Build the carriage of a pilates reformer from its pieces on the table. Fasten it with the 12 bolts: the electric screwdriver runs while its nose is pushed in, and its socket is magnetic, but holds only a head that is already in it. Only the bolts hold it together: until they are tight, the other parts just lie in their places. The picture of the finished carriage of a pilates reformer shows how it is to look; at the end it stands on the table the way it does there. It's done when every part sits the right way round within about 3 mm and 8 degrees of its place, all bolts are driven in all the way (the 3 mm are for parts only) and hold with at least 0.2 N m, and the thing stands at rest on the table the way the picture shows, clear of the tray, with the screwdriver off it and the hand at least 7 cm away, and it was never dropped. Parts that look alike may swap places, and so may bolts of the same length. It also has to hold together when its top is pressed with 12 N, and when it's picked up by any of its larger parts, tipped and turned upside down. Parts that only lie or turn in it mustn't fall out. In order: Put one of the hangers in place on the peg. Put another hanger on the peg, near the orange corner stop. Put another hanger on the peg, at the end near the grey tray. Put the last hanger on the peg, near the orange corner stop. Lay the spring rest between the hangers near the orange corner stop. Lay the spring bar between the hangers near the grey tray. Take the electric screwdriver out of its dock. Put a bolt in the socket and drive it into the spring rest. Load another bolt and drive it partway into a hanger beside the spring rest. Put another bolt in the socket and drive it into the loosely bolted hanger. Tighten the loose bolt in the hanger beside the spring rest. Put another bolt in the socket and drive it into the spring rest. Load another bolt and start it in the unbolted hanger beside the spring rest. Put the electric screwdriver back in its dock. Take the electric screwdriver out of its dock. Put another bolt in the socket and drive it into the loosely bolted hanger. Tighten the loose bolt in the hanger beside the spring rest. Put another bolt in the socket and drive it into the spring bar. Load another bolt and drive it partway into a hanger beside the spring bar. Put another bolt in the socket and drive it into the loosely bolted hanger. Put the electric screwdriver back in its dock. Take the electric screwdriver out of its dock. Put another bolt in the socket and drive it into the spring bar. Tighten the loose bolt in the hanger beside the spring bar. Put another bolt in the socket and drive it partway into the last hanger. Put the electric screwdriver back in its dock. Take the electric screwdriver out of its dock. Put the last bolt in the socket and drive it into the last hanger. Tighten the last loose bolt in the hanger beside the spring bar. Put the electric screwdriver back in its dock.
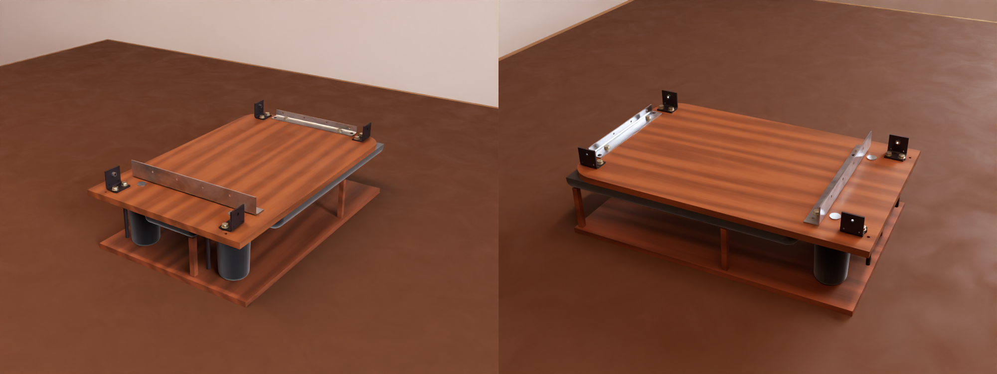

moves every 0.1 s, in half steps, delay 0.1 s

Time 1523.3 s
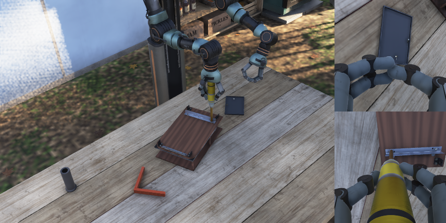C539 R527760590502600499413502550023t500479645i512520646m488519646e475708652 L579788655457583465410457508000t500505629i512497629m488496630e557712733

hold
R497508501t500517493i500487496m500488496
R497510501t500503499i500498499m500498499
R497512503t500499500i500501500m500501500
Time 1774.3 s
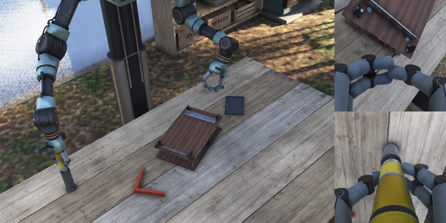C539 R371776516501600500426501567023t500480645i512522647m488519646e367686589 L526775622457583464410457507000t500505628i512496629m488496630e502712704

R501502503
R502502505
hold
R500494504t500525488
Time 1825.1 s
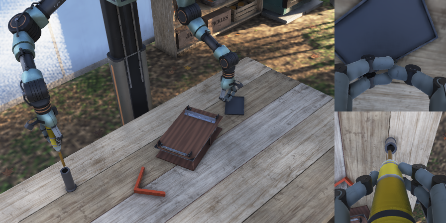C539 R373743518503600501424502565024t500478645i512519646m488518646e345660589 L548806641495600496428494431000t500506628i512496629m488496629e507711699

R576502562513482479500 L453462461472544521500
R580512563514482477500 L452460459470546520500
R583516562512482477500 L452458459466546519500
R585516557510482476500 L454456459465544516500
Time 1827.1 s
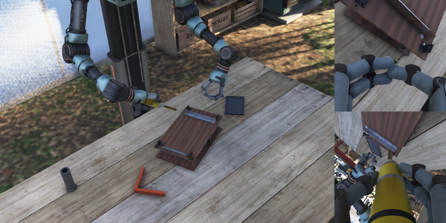C539 R469753579561563547423562517024t500478645i512519646m488518646e388708616 L526788622457583464410456507000t500506628i512496629m488496629e504712701

R583506560501488477500
R579512556498488478500
R571528553499490480500
R561544547501492483500
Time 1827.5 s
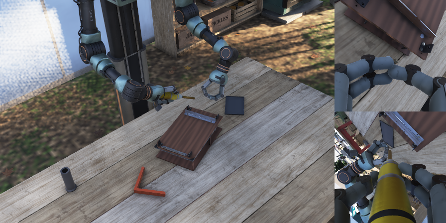C539 R486755590566553553433573511024t500478645i512519646m488519646e399711622 L526788622457583464410456507000t500506628i512496629m488496629e504712701

R538544533500496489500
R517534518
R503518508498500499500
hold
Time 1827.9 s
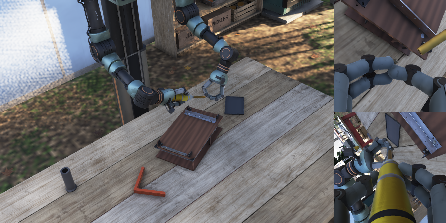C539 R496765598568547556439579509024t500478645i512519647m488519646e409712624 L526788622457583464410456507000t500506628i512496629m488496629e504712701

R497498501
hold
hold
hold
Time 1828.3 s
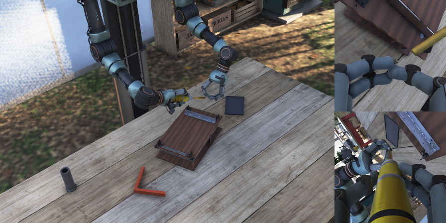C539 R495765598568547556439579508024t500478645i512519647m488519646e409712624 L526788622457583464410456507000t500506628i512496629m488496629e504712701

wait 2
R497496501
B499505500
B498514500
B497526500
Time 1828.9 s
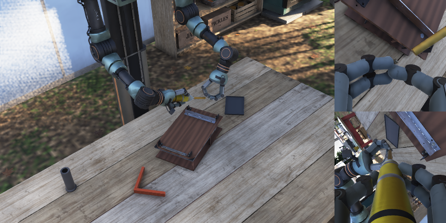C539 R496765598569547556439579509024t500478645i512519647m488519646e411712626 L527788623457583464410457507000t500506628i512496629m488496629e506712703

B496537500
B494547500
B493554500
B493561500
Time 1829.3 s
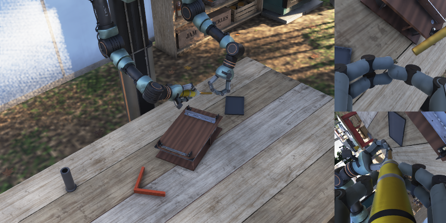C539 R508765611568547556439579508024t500478645i512519647m488519646e425712641 L539788636457583464410456507000t500506628i512496629m488496629e520712717

B493564500
B492563500
B492561500
B493560500
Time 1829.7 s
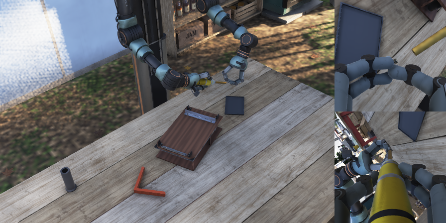C539 R528765632568547556439579508024t500478645i512519647m488519646e444712661 L559788656457583464410456507000t500506628i512496629m488496629e539712738

B494553500
B494547500
B496536500
B497526500
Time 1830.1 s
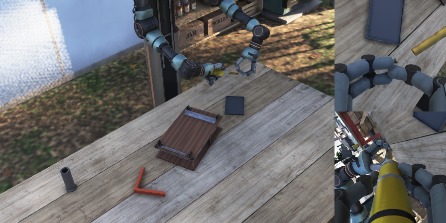C539 R544765649568547556439579508024t500478645i512519647m488519646e459712676 L575788673457582464410456507000t500506628i512496629m488496629e554712752

B498514500
hold
hold
hold
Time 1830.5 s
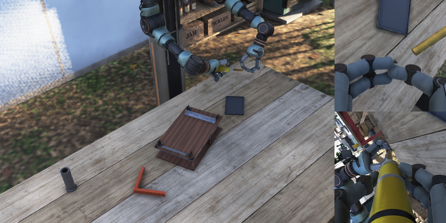C539 R548765652568547556439579508024t500478645i512519647m488519646e461712678 L579788677457583464410456507000t500506628i512496629m488496629e556712755

hold
hold
hold
hold
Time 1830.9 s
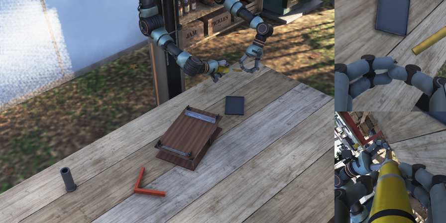C539 R547765652568547556439579508024t500478645i512519647m488519646e461712678 L578788676457583464410456507000t500506628i512496629m488496629e556712755

hold
hold
hold
hold
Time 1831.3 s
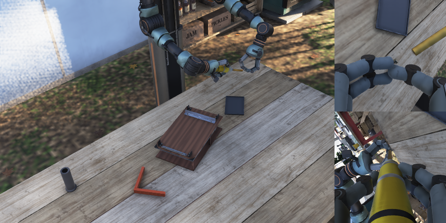C539 R547765652568547556439579508024t500478645i512519647m488519646e461712678 L578788676457583464410456507000t500506628i512496629m488496629e556712755

hold
Ri500477490
hold
hold
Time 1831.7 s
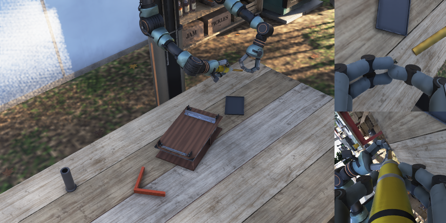C539 R547765652568547556439579508024t500478645i512519646m488519646e461712678 L578788676457583464410456507000t500506628i512496629m488496629e556712755

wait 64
Ri500478491
R505500504
R510504506
R514504508
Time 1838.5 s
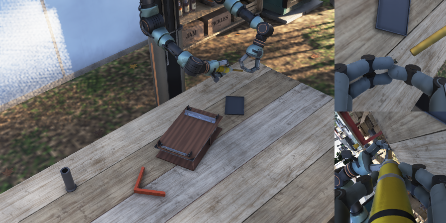C539 R549766652568547556439579508024t500478645i512519647m488519646e462711678 L578788676457583464410456507000t500506628i512496629m488496629e556712755

R513504510
R510504508
R506502507 L499496502
R503498503
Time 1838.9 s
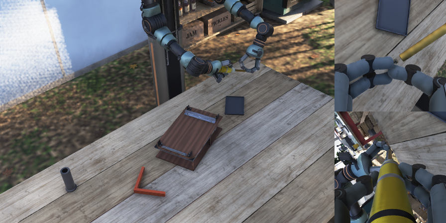C539 R551767654568547556439579508024t500478645i512519647m488519646e465711679 L578787676457583464410456507000t500506628i512496629m488496629e556712755

hold
R499498502
hold
hold
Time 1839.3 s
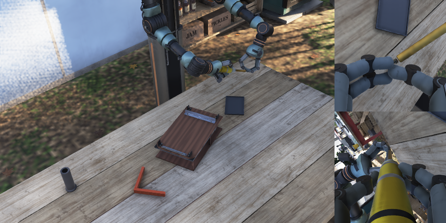C539 R551768654568547556439579508024t500478645i512519647m488519646e465711679 L578787676457583464410456507000t500506628i512496629m488496629e556712755

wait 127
R499494502
hold
hold
R499498502
R501498503
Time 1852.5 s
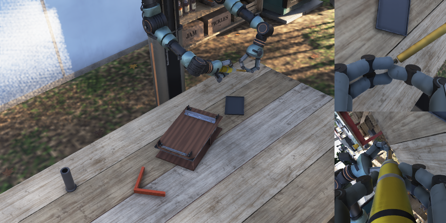C539 R552767654568547556439579508024t500478645i512519647m488519646e465711679 L578787676457583464410456507000t500506628i512496629m488496629e556712755

R503498503496498498500
R502498505489492491500
R500498504481488483500
R498500504477484482500
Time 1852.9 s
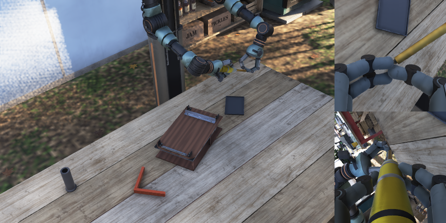C539 R552768654569547556444583499024t500478645i512519647m488519646e465711679 L578787676457583464410456507000t500506628i512496629m488496629e556712755

R498498504477484482500
R501498503475484481500
R501498503476484479500
R498498504478484480500
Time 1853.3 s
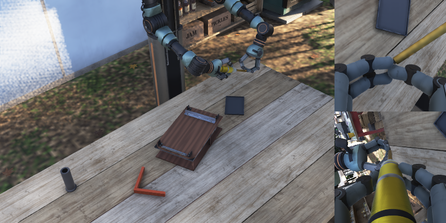C539 R552768655569547555458588477024t500478645i512519647m488519646e466711680 L578787677457583464410456507000t500506628i512495630m488496629e556712755

R498498504477484482500
R499498502475484481500
R499498502483486484500
R498498504500500500500
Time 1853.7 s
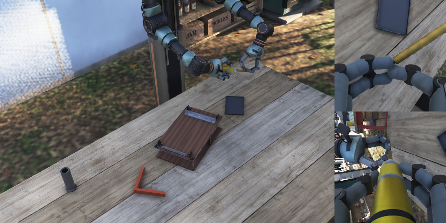C539 R552768655568547556473587459024t500478645i512519647m488519646e466711680 L578787677457583464410456507000t500506628i512495630m488496629e556712755

R501498503518512514500 L497498501
R501496503526518521500 Li500502499
R499496502528518522500
R498496504527518520500 Li500502499
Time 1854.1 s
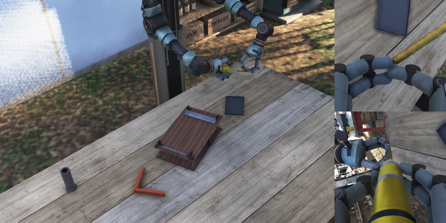C539 R553768655568547556458588477024t500478645i512519647m488519646e466711680 L578787677457583464410456507000t500506628i512495630m488496629e556712755

R499498502526518521500
R501498503526518521500
R501496503527518520500
R501496503527518520500
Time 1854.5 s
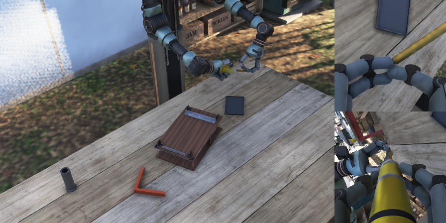C539 R553768655568547556443582501024t500478645i512519647m488519646e466711679 L578787677457583464410456507000t500505628i512495630m488496629e556712755

R499496502526518521500
R501496503526518521500
R501498503527518520500
R499498502527518520500
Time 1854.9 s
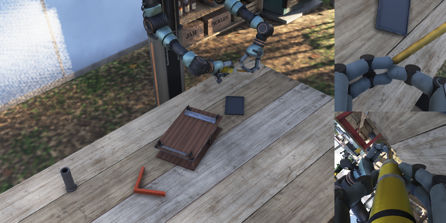C539 R553768655568547556432569525024t500478645i512519647m488519646e466711679 L578787677457583464410456507000t500505628i512494630m488496629e556712755

R499496502526518521500
R498496504526518521500
R498498504527518520500
R499498502527518520500
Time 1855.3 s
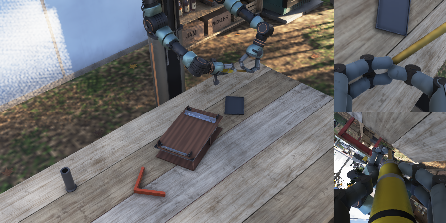C539 R553768655569547556427551547024t500478645i512519647m488518646e466711679 L578787677457583464410456507000t500505628i512495630m488496629e556712755

R499496502523516518500 L497500501
R499496502513508510500
R496494498502500501500
R493492497489492489500 Lt500499500
